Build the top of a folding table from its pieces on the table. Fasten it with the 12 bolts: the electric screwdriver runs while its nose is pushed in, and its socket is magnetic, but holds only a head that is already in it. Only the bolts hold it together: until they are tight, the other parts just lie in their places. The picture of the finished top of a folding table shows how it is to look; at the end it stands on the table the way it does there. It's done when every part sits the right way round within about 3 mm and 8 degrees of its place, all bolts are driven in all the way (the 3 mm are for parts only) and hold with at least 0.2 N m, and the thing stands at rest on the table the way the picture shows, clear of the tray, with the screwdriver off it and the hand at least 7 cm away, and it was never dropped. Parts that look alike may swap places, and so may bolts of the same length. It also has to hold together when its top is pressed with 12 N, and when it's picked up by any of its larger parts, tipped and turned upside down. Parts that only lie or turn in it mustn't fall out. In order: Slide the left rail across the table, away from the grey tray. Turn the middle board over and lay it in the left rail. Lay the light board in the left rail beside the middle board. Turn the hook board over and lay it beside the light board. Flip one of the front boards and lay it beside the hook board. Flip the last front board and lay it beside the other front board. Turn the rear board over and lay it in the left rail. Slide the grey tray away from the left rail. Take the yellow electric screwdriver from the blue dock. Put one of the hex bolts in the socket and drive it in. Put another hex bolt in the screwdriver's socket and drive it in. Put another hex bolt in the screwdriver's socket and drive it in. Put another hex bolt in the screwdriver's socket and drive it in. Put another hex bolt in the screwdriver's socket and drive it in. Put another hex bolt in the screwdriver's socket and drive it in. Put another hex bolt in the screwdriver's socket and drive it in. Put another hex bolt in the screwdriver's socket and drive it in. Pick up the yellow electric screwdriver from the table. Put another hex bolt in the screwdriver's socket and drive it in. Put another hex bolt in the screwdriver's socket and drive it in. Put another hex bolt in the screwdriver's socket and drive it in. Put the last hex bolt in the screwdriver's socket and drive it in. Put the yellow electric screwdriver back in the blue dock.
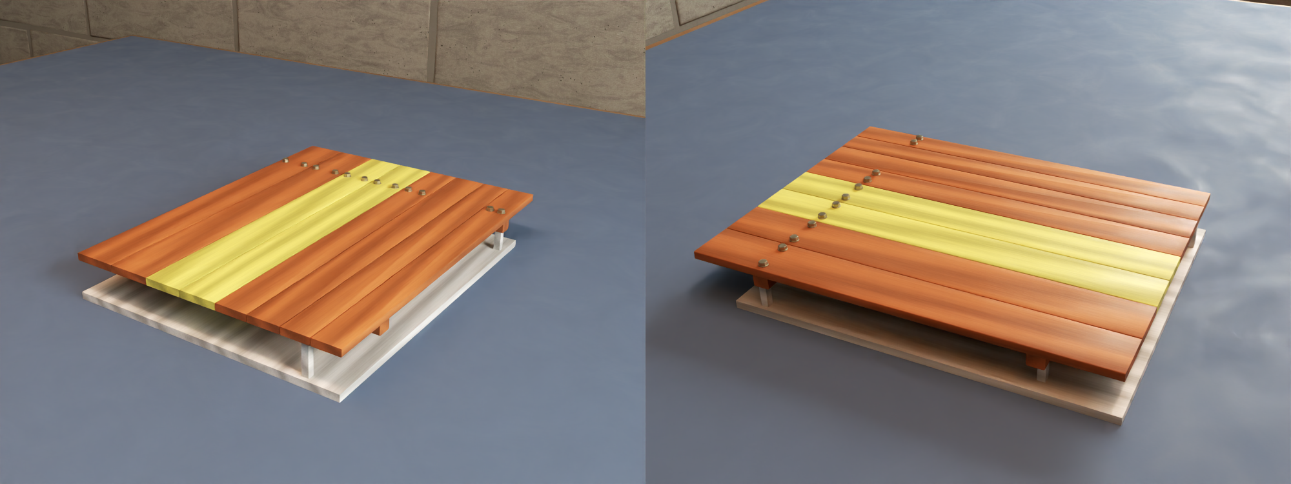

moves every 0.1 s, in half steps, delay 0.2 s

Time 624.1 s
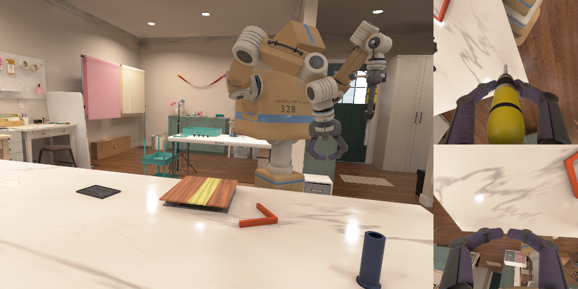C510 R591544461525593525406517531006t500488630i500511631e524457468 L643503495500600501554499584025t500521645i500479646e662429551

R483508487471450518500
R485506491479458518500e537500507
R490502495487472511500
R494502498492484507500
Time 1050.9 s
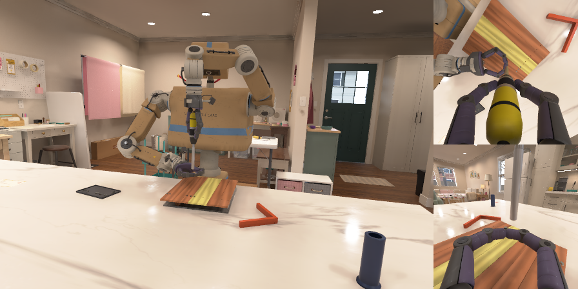C510 R482574497551503414414497449000t500493630i500506630e393559568 L474531496503600504552502414025t500521645i500480646e524459522

R492500505500486500500
R492504501502482502500
R490506497502478502500
R486508497502476502500e458454481
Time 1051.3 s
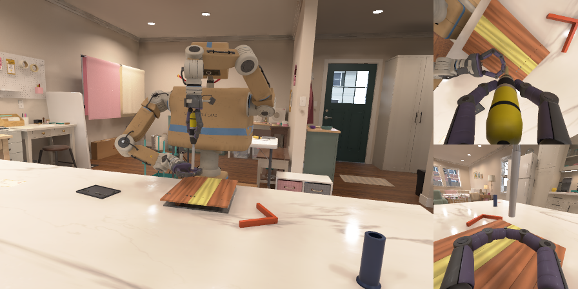C510 R480574499555503416417497445000t500493630i500506630e389557568 L474531496503600504552502414025t500521645i500480646e524459522

R480506501502476504500
R474504504504476506500 L502496504498500500500e502494506
R471502508506478506500
R467500513506480506500
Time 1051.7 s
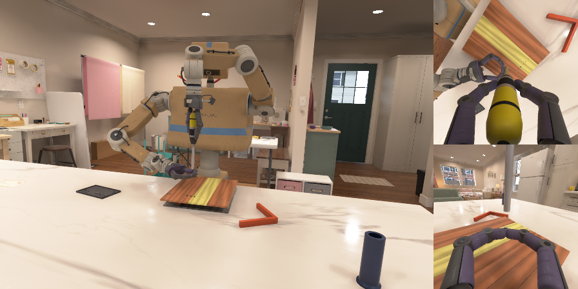C510 R476576499568505426427497432000t500493630i500506630e381549565 L474531496503600504552502414025t500521645i500480646e524459522

R463498515505482508500 L504496502e500494506
R459498517505482508500
R455496521507484508500
R452494524507486510500
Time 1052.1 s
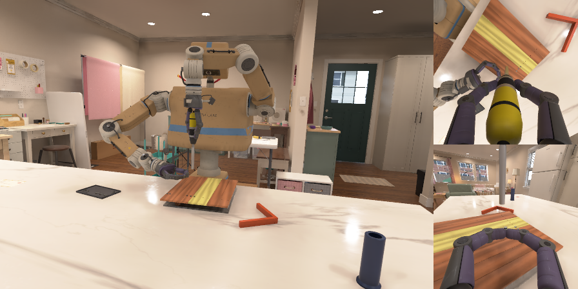C510 R469577501577511437437497422000t500493630i500506630e372539566 L474531496503600503552501414025t500521645i500480646e525457523

R450492526507486512500e461446519
R446490530507488512500
R442488532507490512500
R440488535507490514500
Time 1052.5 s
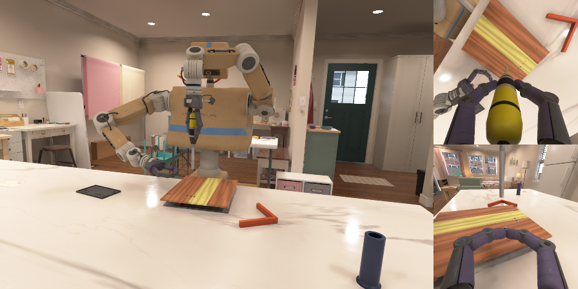C510 R459577506582518445445497417000t500493630i500506630e363530570 L474531496503600503552501414025t500521645i500480646e525457523

R438486535507492514500
R437486537507494514500
R435484539509496515500e474450550
R433482541509496515500
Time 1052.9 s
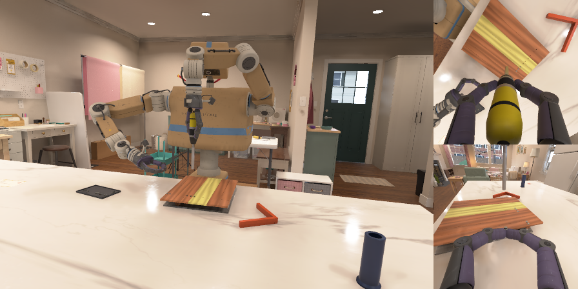C510 R444575514583529453452496413000t500493630i500506630e355519580 L474531496503600503552501414025t500521645i500480646e525457523

R431482543509498515500
R431482543507500516500
R429480543507500518500
R431480541509500517500
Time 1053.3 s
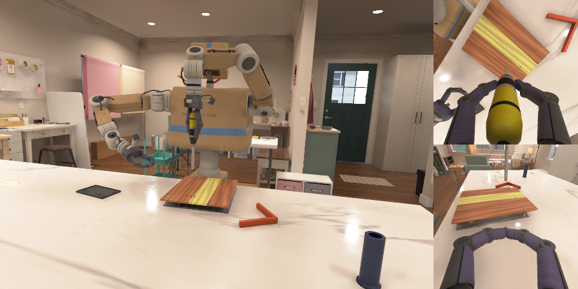C510 R429572522580541456453497412000t500493630i500506630e350510593 L474531496503600504552501414025t500521645i500480646e525457524

R431480539511502517500
R431480539509504517500
R433480539509506519500
R435478537511506519500
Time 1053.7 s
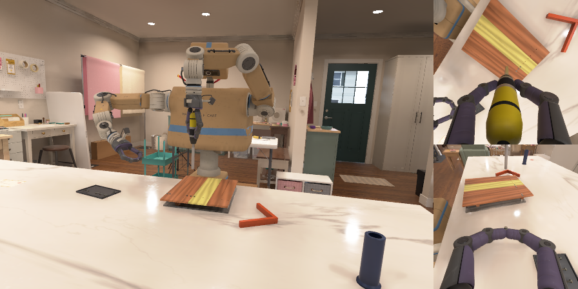C510 R413569531574553458452497412000t500494630i500506630e349505609 L474531496503600503552501414025t500521645i500480646e525457523

R436478533511506517500
R440480531511506517500
R446480526511506517500
R448480524511506519500
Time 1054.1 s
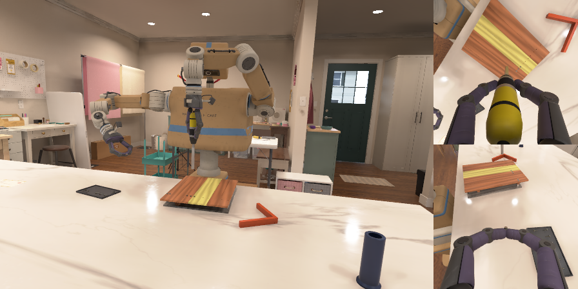C510 R398565539564564459448497415000t500494630i500506630e350505622 L474531496503600503552501414025t500521645i500480646e525457523

R453484520511506519500
R457486513511504519500
R463486509513504519500
R470488504513502519500
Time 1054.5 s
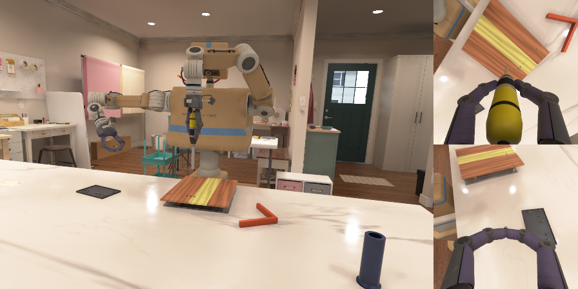C510 R386561545554575461444497417000t500494630i500506630e351505625 L474531496503600503552501414025t500521645i500480646e525457523

R478490498513498519500
R483492491513496519500
R493498484513492519500
R502502476512488521500
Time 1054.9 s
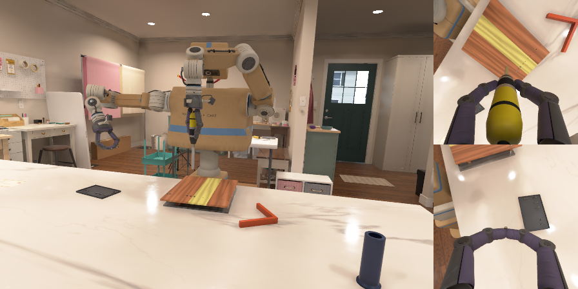C510 R379560546543584468443497418000t500494630i500506630e350503620 L474531496503600503552501414025t500521645i500480646e525457523

R510506469512482523500e496468416
R521510460512476523500
R531516454512470525500e514454389
R534520449510466525500e526448386
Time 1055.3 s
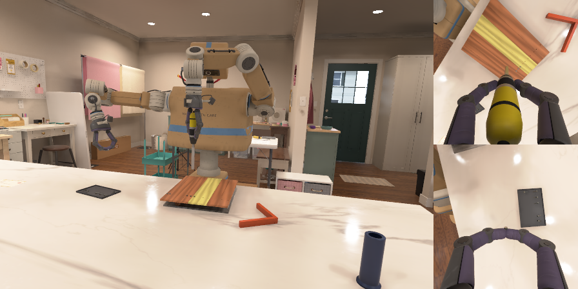C510 R377560542532592479451497413000t500494630i500506630e349498606 L474531496503600503552501414025t500521645i500480646e525457523

R536518447508462525500e540446387
R539518453506464524500e546454396
R529516464503470520500e544466420
R520508476501480512500
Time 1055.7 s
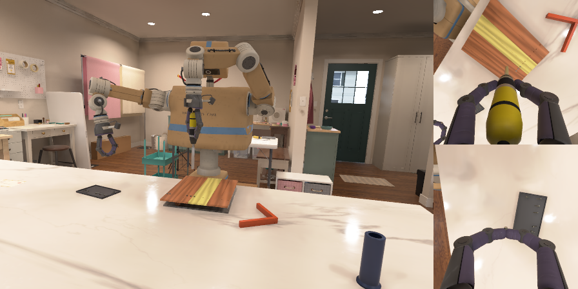C510 R383565530518598493475498403000t500494630i500506630e354487582 L474531496503600503552501414025t500521645i500480646e525457523

hold
R504496500500498500500
hold
hold
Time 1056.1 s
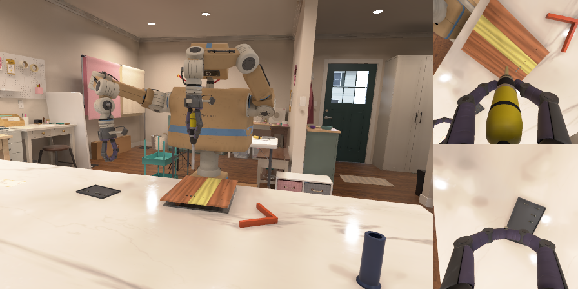C510 R387567525509600498490499400000t500494630i500506630e360483571 L474531496503600503552501414025t500521645i500480646e525457524

hold
hold
hold
R502500502500498500500
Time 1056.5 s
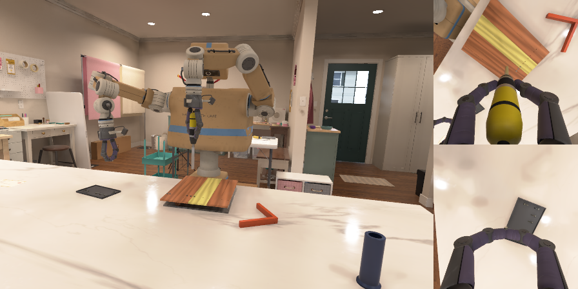C510 R387567524510600498491499400000t500494630i500506630e360483571 L474531496503600503552501414025t500521645i500480646e525457524

R498504496500488500500
R493512488498472500500
R488522479498454500500e516502469
R484532471500436500500
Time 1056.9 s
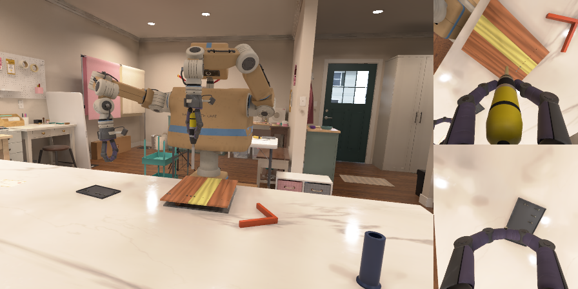C510 R386568524510600498495499400000t500494629i500505630e360483570 L474531496503600503552501414025t500521645i500480646e525457524

R479544465500420502500
R479552465498410502500
R484554471498408500500e532534449
R491554483498414500500e527544458
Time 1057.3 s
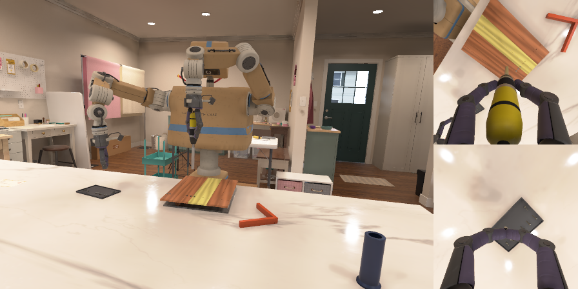C510 R382576517510599503539499408000t500494629i500505630e365485562 L474531496503600503552501414025t500521645i500480646e525456523

R495550492498432502500
R500544498498448502500e514540479
R502534502498468500500
R502526502498486500500
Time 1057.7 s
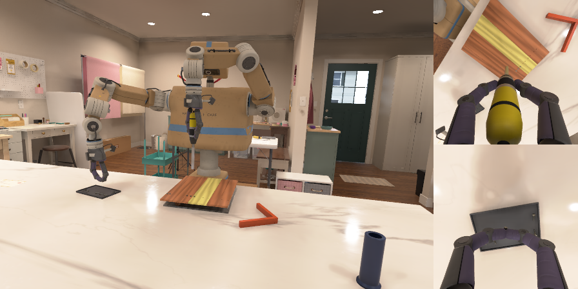C510 R379588511507599508584498446000t500494629i500505630e371492553 L474531496503600503552501414025t500521645i500480646e525456523

R500518502
R502514502500498500500i500497499
R502508502t500501500i500499500
R502504502t500498500i500502500
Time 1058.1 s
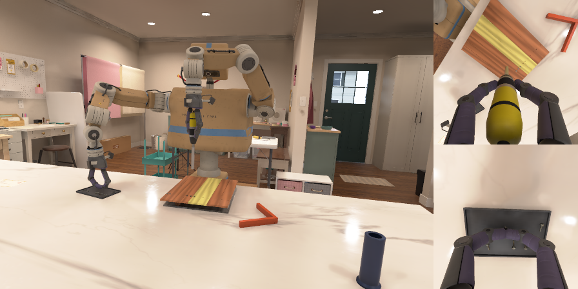C510 R379595510506600508592498460000t500494629i500505630e371497552 L474531496503600503552501414025t500521645i500480646e525457524

Rt500496500i500504500
Rt500495500i500505500
R502494502
R504490502
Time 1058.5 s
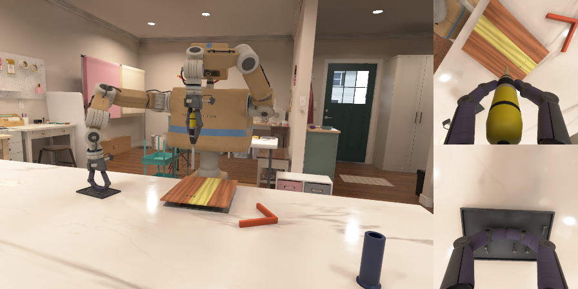C510 R379596510506599508592498461000t500493629i500507630e372498552 L474531496503600503552501414025t500521645i500480646e525457524

R504484502
R502480504t500499500i500501500
R502478504
R502480502i500501501
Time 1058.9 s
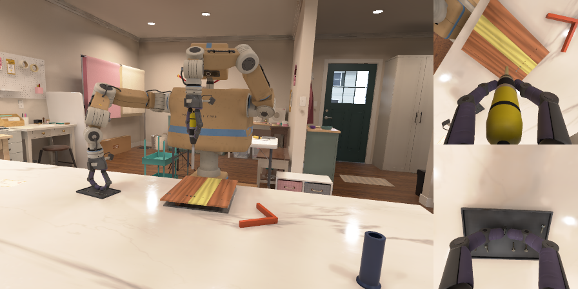C510 R379595510506600508592498460004t500489630i500510630e372497552 L474531496503600503552501414025t500521645i500480646e525457524

R504484502
R504488502
hold
R502496502
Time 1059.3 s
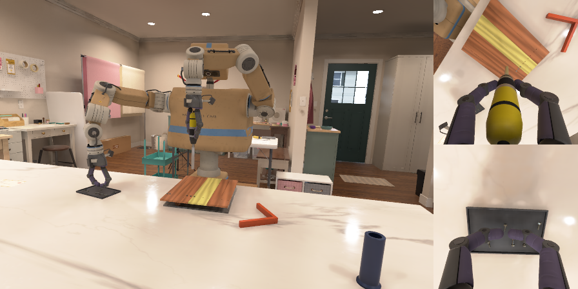C510 R379592510506600508592498460006t500488629i500511631e371495553 L474531496503600503552501414025t500521645i500480646e525457524

hold
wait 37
R502498502500502502500t500500501
R500500500500504502500
R498504500500506502500
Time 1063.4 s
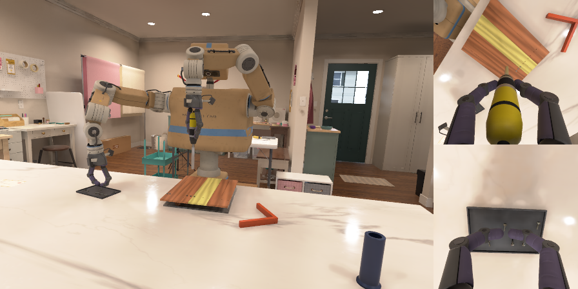C510 R379591510506599508592498460006t500488629i500511631e371495553 L474531496503600503552501414025t500521645i500480646e525457524

R498508498500508502500
R500510498
R502514500500504500500
R500512502498504500500
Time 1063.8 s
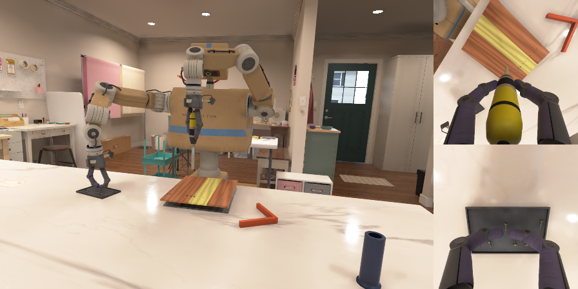C510 R379593509505600508590499456006t500488630i500511631e372496552 L474531496503600503552501414025t500521645i500480646e525457524

R500508502
R502504502
R502502502
hold
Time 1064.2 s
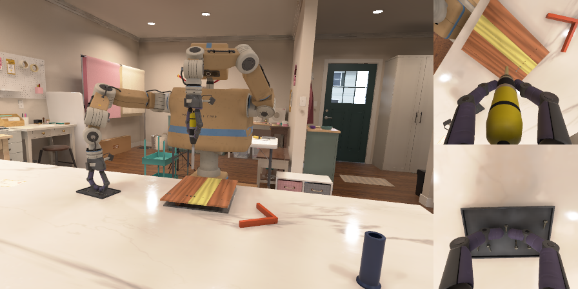C510 R378596509505600508589499454006t500488630i500511631e372498552 L474531496503600503552501414025t500521645i500480646e525457524

hold
R502500502t500501499i500498499
R502502502t500503498i500495497
R502504502t500505498i500492496
hold
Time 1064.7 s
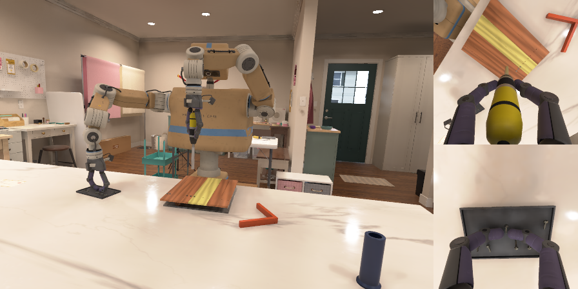C510 R378596509505600507589499454004t500489629i500510630e372499551 L474531496503600503552501414025t500521645i500480646e525457524

R502502504
Ri500495499
Ri500495498
Rt500503499
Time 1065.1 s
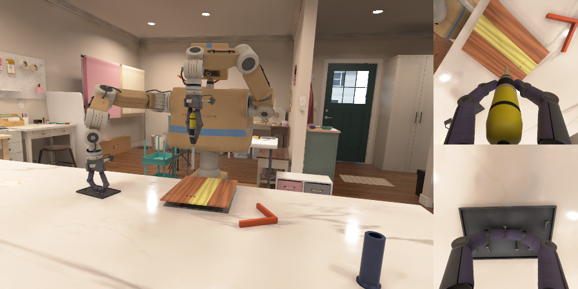C510 R378597509505600507589499454000t500492628i500507628e372499551 L474531496503600503552501414025t500521645i500480646e525457524

hold
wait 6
R502500504t500502500i500496499
R502496504
R502490504i500497499
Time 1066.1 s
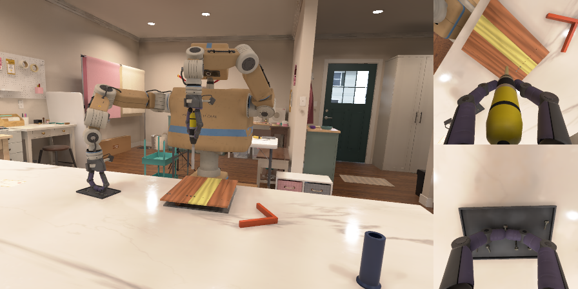C510 R378597509505600507589499454000t500492628i500506628e372499551 L474531496503600503552501414025t500521645i500480646e525458524

R502486504
R504484502i500496498
R504486502
hold
